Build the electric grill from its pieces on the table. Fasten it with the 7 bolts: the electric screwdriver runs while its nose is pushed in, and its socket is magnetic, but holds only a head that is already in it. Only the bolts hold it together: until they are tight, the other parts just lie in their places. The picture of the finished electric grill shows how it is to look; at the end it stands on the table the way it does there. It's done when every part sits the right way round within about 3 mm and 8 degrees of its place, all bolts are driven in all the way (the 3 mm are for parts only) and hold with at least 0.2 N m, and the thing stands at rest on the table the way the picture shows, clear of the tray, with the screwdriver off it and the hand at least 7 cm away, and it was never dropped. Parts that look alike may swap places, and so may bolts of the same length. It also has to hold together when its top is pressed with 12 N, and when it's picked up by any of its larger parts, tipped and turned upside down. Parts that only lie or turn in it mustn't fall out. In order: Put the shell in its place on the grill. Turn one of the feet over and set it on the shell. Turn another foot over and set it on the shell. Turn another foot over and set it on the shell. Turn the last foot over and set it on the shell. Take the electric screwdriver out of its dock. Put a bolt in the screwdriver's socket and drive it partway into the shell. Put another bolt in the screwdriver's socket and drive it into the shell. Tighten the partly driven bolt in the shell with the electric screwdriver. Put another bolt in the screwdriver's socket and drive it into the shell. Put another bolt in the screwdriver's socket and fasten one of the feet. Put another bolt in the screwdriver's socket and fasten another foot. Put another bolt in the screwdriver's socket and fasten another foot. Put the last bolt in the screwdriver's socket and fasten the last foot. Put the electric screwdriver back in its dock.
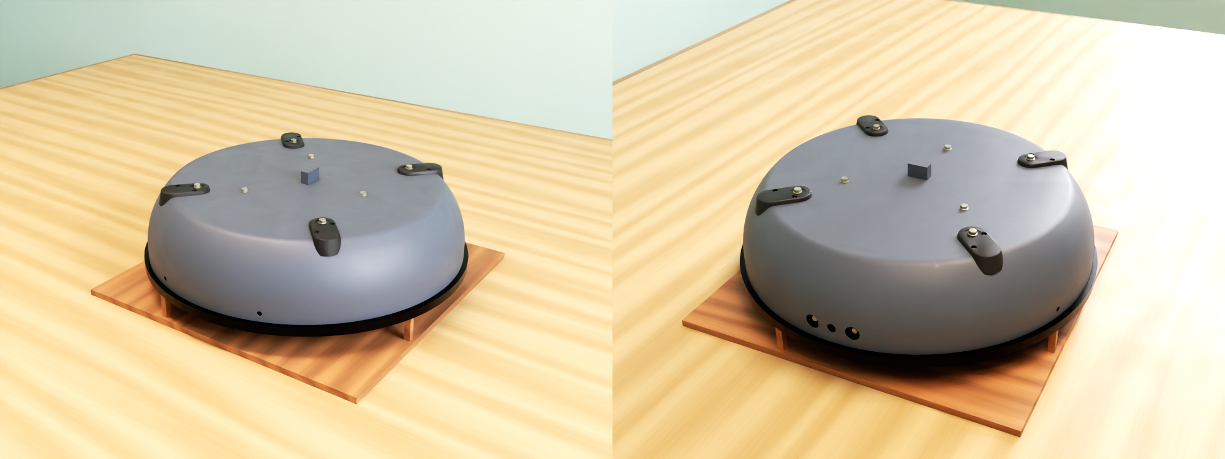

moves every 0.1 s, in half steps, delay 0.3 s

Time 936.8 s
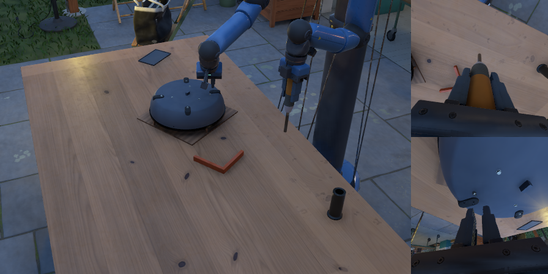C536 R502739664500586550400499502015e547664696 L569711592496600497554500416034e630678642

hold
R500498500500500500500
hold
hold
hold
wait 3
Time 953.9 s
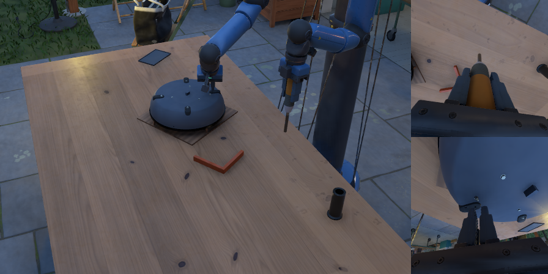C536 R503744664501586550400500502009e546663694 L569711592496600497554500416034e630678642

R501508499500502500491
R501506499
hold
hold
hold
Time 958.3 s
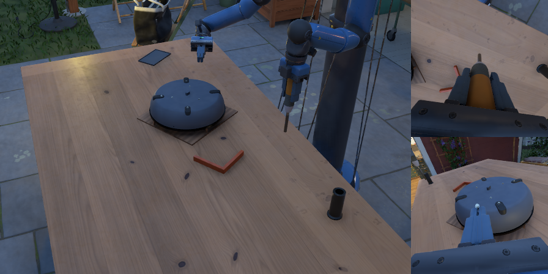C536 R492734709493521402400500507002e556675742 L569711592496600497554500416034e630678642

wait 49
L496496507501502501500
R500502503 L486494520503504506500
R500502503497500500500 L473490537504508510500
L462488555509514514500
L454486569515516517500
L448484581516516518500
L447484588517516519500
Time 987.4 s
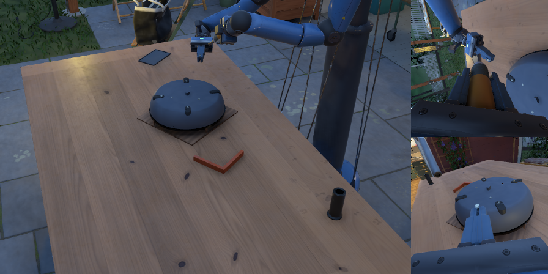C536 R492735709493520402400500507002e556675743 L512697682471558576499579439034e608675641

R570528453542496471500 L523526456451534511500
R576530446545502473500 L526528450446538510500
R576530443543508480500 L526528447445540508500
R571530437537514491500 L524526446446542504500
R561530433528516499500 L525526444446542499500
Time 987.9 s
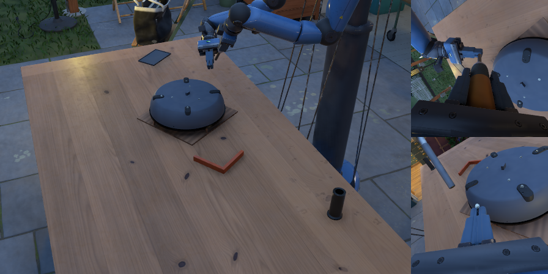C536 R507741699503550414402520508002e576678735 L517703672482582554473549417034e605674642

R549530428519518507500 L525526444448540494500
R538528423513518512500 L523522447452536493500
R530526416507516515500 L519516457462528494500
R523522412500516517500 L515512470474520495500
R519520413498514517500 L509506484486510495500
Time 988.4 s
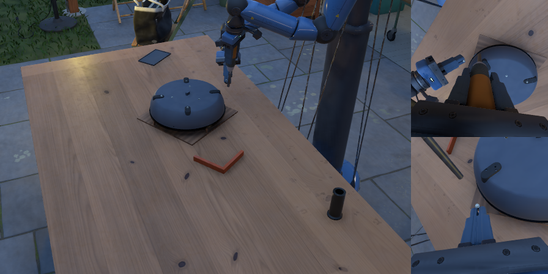C536 R522750679491571430405516528002e597675742 L524710656497599512441508420034e603673644

R513518419496512516500 L504500496
R510512435496508513500 L501498499
R509508453496506510500
R504504473
R503502491
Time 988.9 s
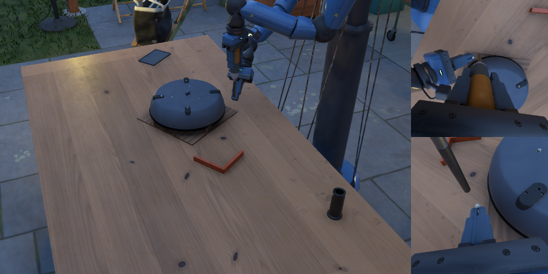C536 R527755657472567432408502539002e589676750 L526712652501600500434501425034e603673645

R501500499
hold
hold
hold
hold
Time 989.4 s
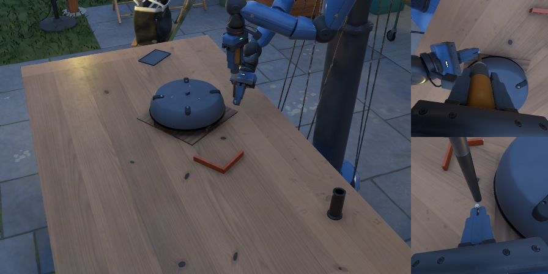C536 R528755654470566431408500540002e586676749 L526712652501600500434501425034e603673645

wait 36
R499494501
R494484503
R494482503
R497486500
R500490500
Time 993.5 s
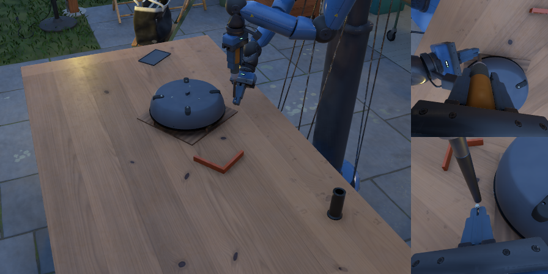C536 R528754654470566431408500540002e587676750 L526712652501600500434501425034e603673645

R501490499
R501492499
R501494501
hold
R500496500
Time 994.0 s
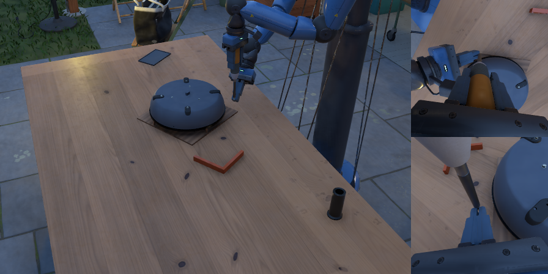C536 R527751654470566431408500540002e588676751 L526712652501600500434501425034e603673645

L500498500
hold
hold
hold
hold
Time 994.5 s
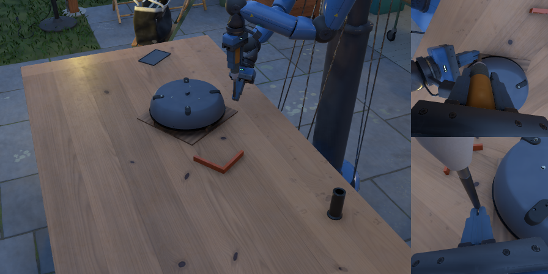C536 R527750654470566431408500540002e588676751 L526712652501600500434501425034e603673645

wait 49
R501500499500500500514
R501500499500500500508
hold
R501500501
hold
hold
hold
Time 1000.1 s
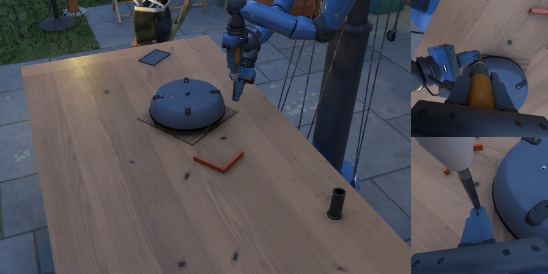C536 R527750654470566431408500540010e588676751 L526712652501600500434501425034e603673645

hold
R501500501
R506494514501498501500
R512484528503496503503 L499494501
R515478542510488510500 L496484504
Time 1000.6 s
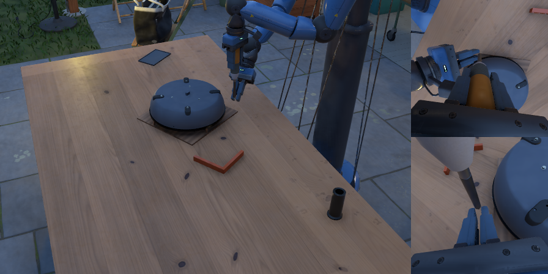C536 R527750654470566431408500540010e588676751 L526712652501600500434501425034e603673645

R517476555517478517509 L490476510
R517468566525466523500 L468478525
R515462572530456529506 L444488541
R500462566532452530500 L435494548
R489462558533450529506 L436494547
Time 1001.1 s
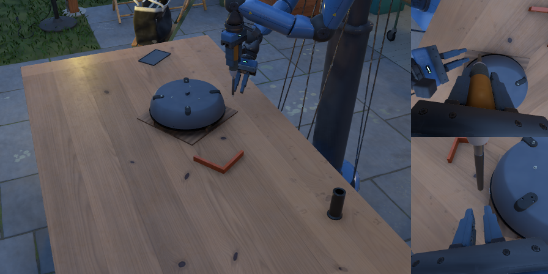C536 R531744667473572436404485523019e598672758 L522709655501600500434501425034e598672646

R480462553536448526500 L451494537
R473460549536448526506 L469496523
R469460547536448523500 L483498512
R469460550537448519507 L493496504
R465458555540448516500 L497496503
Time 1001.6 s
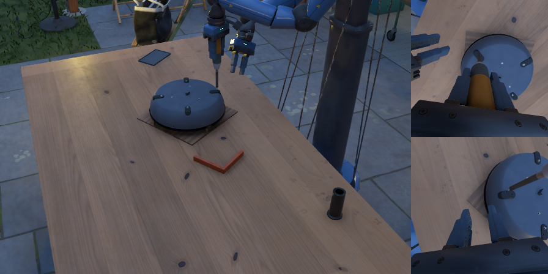C536 R528733683480584450414460468036e606670754 L508708666501600500434501425034e585664651

R463456556540448513508 L496498504
R462454558541448509500 L494498506
R459450558541448506506 L494498506
R450450549538452500500 L494498503
R443454537534458493500 L494498503
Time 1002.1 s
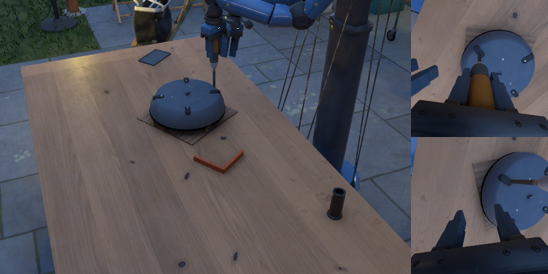C536 R520723697486595472445469423052e602673747 L506708667501600500434501425034e583664652

R444466513524470492500
R447480491515482495500
R459492483
R473496485503498500505
R488498492
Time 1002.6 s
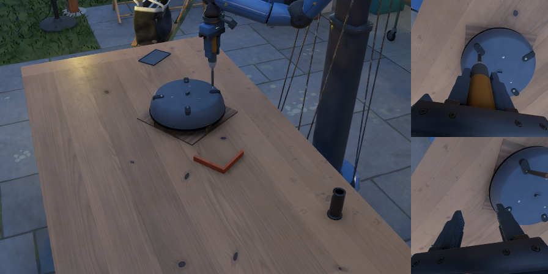C536 R505711705494600497479496402058e578678736 L505709668501600500434501425034e582663652

R497498497
hold
R500498500500500500497
hold
hold
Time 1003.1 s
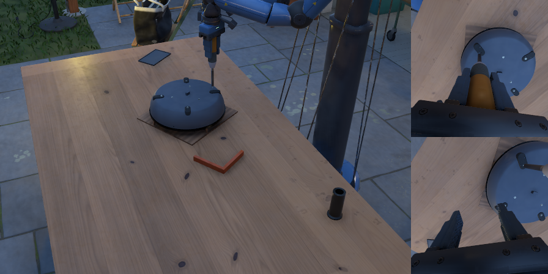C536 R501711703494600498480497402063e574678734 L505709668501600500434501425034e582663652

hold
hold
hold
hold
hold
hold
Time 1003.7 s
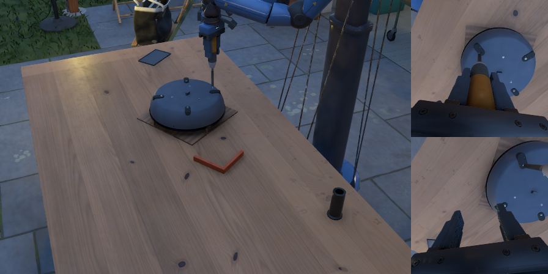C536 R501711703495600498480497402060e573678734 L505709668501600500434501425034e582663652

hold
hold
hold
hold
hold
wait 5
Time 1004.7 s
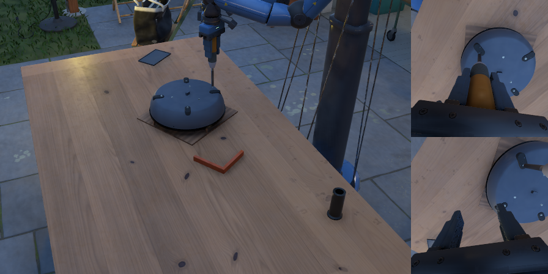C536 R501711703495600498480497402060e573678734 L505709668501600500434501425034e582663652

hold
hold
hold
hold
hold
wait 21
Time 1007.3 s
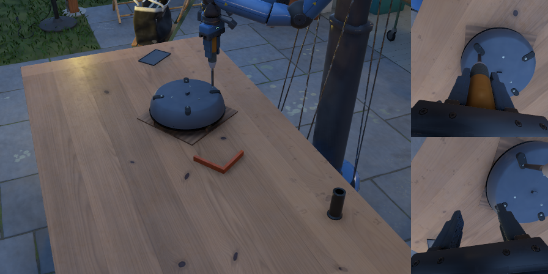C536 R501711703495600498480497402060e573678734 L505709668501600500434501425034e582663652

hold
hold
hold
hold
hold
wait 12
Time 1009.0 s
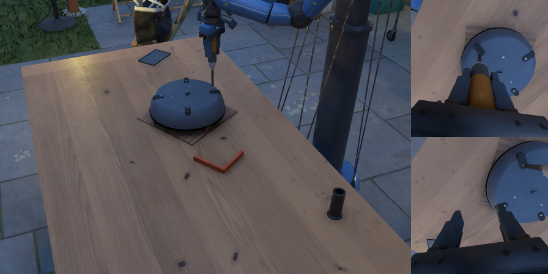C536 R501711703495600498480497402060e573678734 L505709668501600500434501425034e582663652

hold
hold
hold
hold
hold
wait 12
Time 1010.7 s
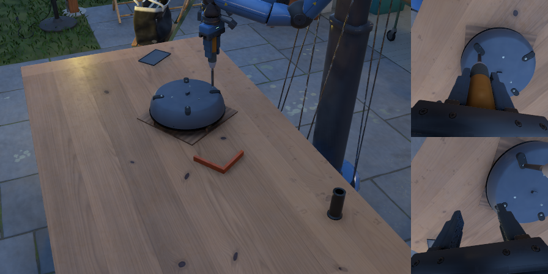C536 R501711703495600498480497402060e573678734 L505709668501600500434501425034e582663652

hold
hold
hold
hold
hold
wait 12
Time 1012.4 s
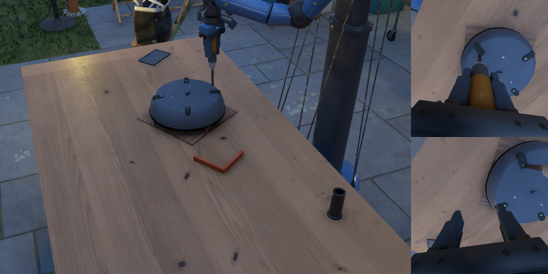C536 R501711703495600498480497402060e573678734 L505709668501600500434501425034e582663652

hold
hold
hold
hold
hold
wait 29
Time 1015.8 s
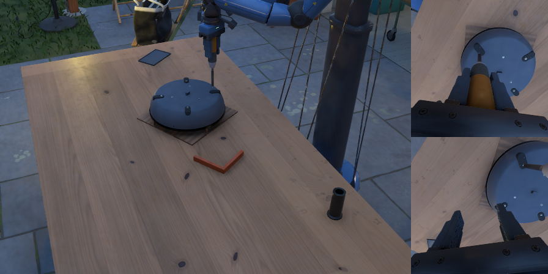C536 R501711703495600498480497402060e573678734 L505709668501600500434501425034e582663652

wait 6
L500502494
L498508490
L498508493
L500504497
hold
hold
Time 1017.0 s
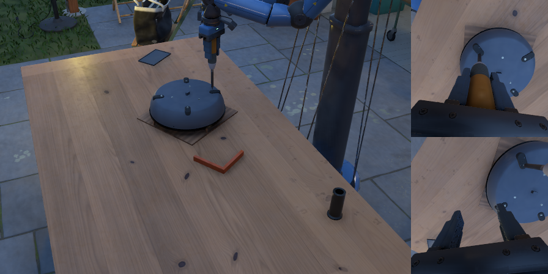C536 R501711703495600498480497402060e573678734 L504710666501600500434501425034e582663652

hold
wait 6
L500500500
L500502497
L500502497
L500502500
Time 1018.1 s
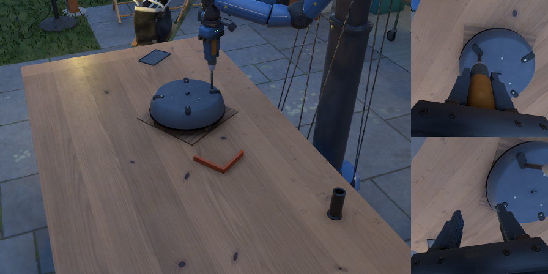C536 R501711703495600498480497402060e573678734 L504711666501600500434501425034e582663652

L501502501
L501502501
hold
hold
hold
